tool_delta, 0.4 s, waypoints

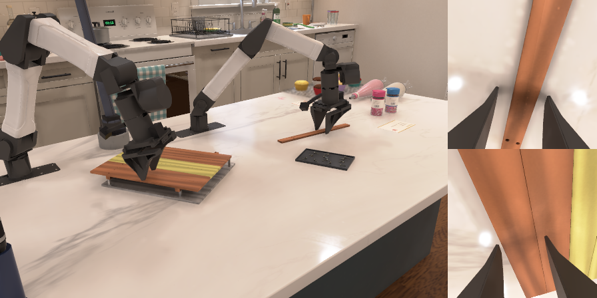R -200 393 851, 32 95 2, 37 -14 92, 44. L 329 436 1259, 12 99 7, -50 0 87, 47. Camera 1209, -1 37 93, 100 3 0

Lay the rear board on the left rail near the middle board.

R500500500 L500500499500500500471
